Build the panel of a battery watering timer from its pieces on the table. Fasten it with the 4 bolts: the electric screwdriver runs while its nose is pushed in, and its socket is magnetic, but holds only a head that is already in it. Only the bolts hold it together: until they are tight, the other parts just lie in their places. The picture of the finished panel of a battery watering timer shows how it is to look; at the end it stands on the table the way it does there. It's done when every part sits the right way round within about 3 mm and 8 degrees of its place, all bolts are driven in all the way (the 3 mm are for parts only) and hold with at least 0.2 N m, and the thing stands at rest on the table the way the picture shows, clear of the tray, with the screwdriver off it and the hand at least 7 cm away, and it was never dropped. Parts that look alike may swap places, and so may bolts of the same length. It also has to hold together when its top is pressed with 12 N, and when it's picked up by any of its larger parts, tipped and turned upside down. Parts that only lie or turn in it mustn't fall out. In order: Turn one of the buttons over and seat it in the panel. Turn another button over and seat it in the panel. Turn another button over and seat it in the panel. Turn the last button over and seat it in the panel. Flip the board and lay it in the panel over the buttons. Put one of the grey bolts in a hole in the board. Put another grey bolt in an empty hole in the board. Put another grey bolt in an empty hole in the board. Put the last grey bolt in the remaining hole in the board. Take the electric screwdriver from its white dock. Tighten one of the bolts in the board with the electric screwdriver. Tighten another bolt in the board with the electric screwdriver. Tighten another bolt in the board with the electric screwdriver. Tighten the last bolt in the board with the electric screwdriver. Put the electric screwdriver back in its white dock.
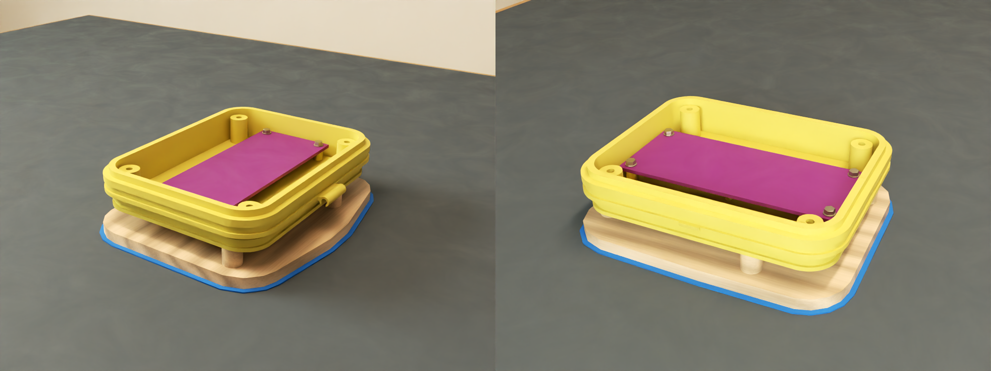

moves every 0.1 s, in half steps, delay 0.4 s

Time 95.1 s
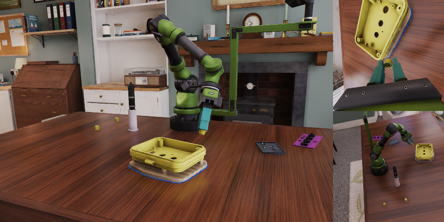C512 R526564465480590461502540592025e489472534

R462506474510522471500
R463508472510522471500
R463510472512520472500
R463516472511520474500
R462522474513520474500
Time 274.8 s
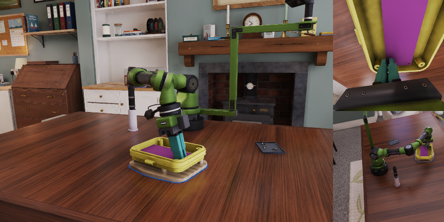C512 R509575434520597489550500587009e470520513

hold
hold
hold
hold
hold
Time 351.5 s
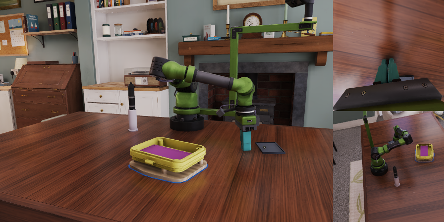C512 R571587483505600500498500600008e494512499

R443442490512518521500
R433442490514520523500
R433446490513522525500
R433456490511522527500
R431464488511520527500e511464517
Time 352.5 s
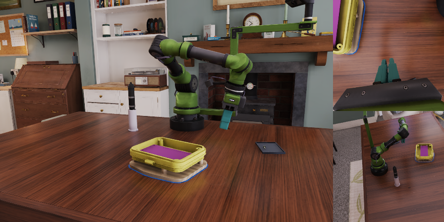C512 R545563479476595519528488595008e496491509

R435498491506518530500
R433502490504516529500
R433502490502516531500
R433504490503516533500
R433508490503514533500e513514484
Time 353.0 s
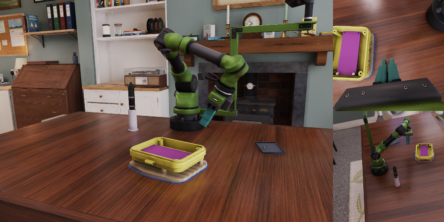C512 R527560476456584532548492587008e501487510

R433512488502514531500
R435512489500514531500
R434514493500512533500
R434518495499510535500
R442522496500508529500
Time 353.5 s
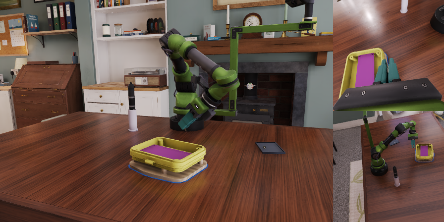C512 R508562473439566543561506579008e505490507

R453522499500506522500
R467520503499504514500
R481516504498502508500
R491512504
R498508502
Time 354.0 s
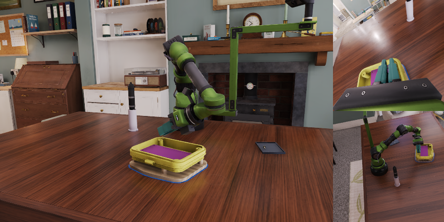C512 R491567472427547550565525572008e508496502

hold
R500500500
hold
hold
hold
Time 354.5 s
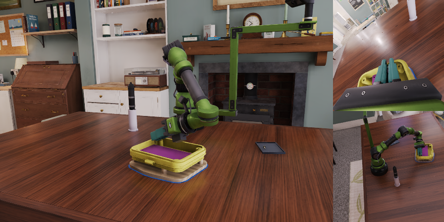C512 R487570472425543551565529571008e507498501

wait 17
R498504498e492506498
R498506498
R498504498
R500502498
R500504498
hold
R500502502
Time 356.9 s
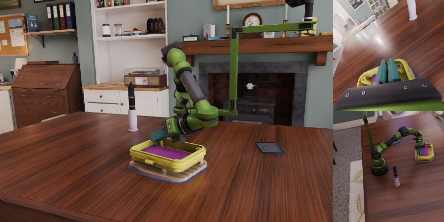C512 R487571472425543551565529571008e506499500

hold
R500504502
R500504502502500498500
R500504502509498496500
R500504500516498493500
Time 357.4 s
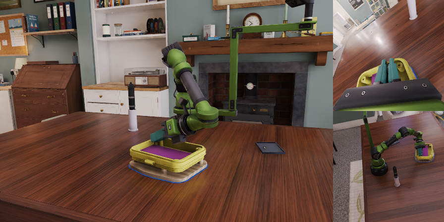C512 R487571472425543551564529571008e506500500

R498504498523498488500
R496506497528498485500
R497506495530496484500
R498506498525496487500
R500506500514498493500
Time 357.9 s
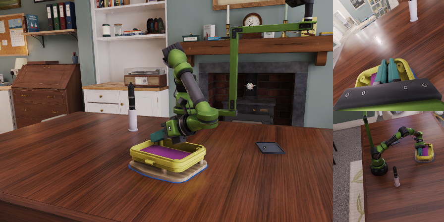C512 R486571472426541553565521573008e509501499

hold
hold
hold
hold
R502504502
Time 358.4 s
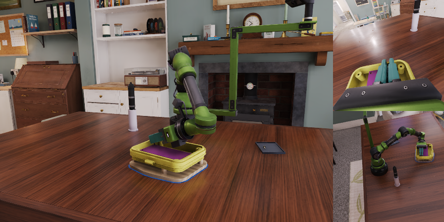C512 R486571470428537559564500577008e512504497

R501502504
R501498504498502500500
R502496502493502503500
R502496502484502507500
R501496504477502512500e478486510
R501496504475502511500
R503498505478502510500
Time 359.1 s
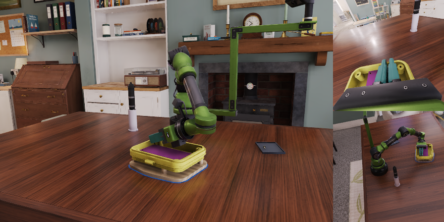C512 R486571471429538559564501577008e512503498

R503500505482502509500
R502500502487502505500
R502498502491502502500
R500500502495502503500
hold
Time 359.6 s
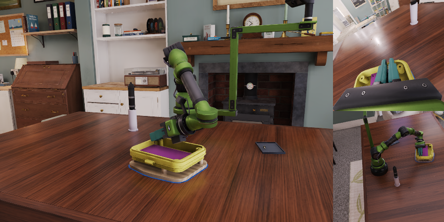C512 R487570472426542552564523573008e507499500

R500500500
hold
hold
hold
hold
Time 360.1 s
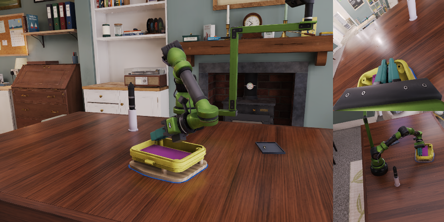C512 R487570472425543551565529571008e506498501

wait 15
R500504498
R500506498
R500504498
R500504498
hold
R500502500
R500502500
hold
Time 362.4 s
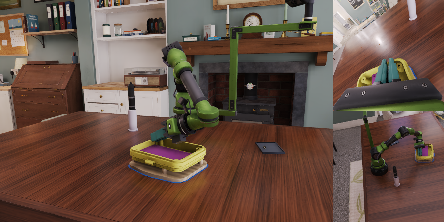C512 R487571472425543551565529571008e507499500

R500504502
hold
R498504502507498495500
R498504502514498493500
R498504500522498490500
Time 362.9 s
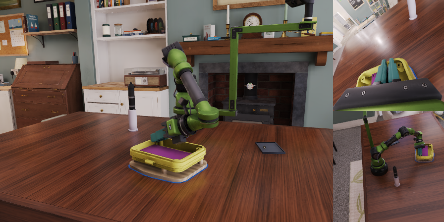C512 R487571472425543551565529571008e507500500

R498504498527498487500
R497504495529498486500
R497506495528498485500
R498506498516498491500
hold
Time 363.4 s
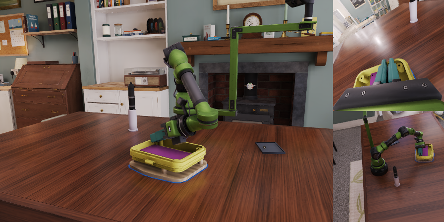C512 R487571471427541555565517575008e510501499

hold
hold
hold
hold
R500500502
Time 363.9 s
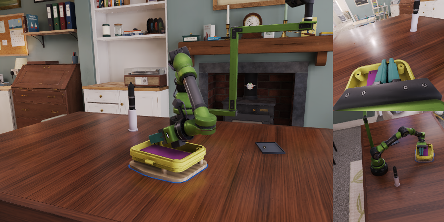C512 R486571470429537560564500577008e513504497

R500498502
R499496504493500503500
R501494504486502507500e482488509
R503496505478502510500
R503498505475502511500
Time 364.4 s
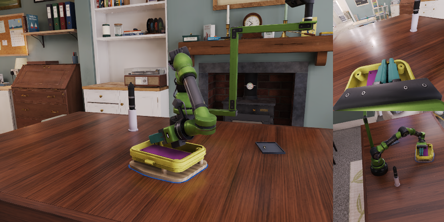C512 R486571471429537560564500577008e512503497

R503498505477502512500
R503500505480504508500
R502500502487502505500
R502498500491502504500
hold
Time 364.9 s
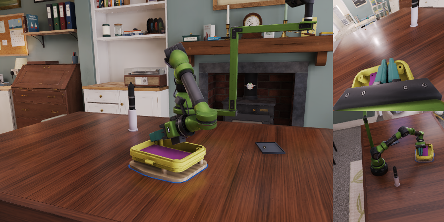C512 R486570472426541554564518574008e508500500

R500500502498500502500
hold
hold
hold
hold
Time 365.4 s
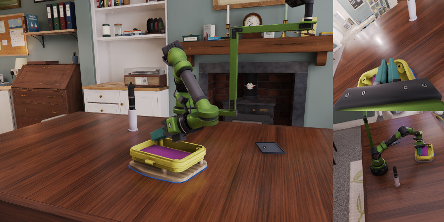C512 R487570472425543551565528571008e507498501

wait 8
R498504500
R498506498
R498504498
R498504498
hold
R500502500
hold
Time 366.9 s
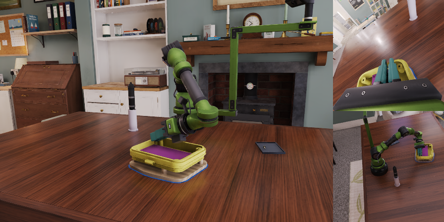C512 R487571472425543551564529571008e507499501

hold
hold
R502502502502500498500
R500502502507500497500
R500502500514500493500
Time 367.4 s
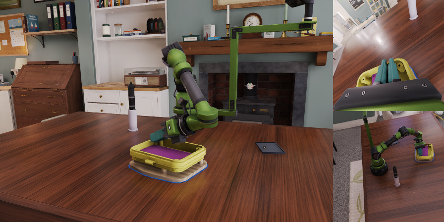C512 R486571472425543551564529571008e506499500

R498502498523498488500
R497502495527496487500
R497504493529496486500
R499504494525496487500
R501504496514498493500
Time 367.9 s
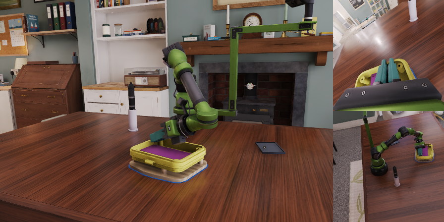C512 R486571472427542554565521573008e508501499

hold
hold
hold
hold
R500502500
